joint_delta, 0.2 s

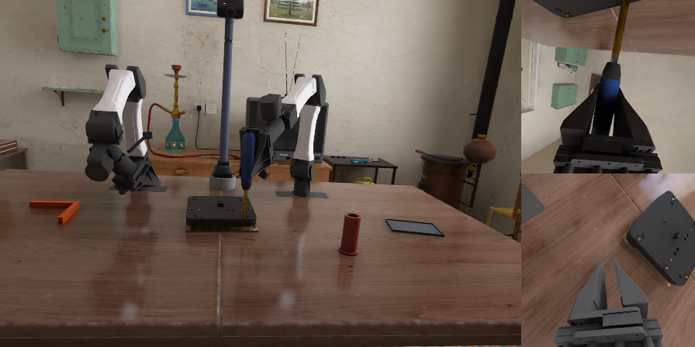R joints -2 18 110 77 56 17, 271 -203 84, -32 57 -75, 52 77 37, 18. L joints 32 -5 124 -5 90 0, 436 60 164, 77 -49 -40, 54 84 0, 30. Camera 1360 -9 386, -97 11 -23, 10 99 7

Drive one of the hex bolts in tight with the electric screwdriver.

L500500500500500500490
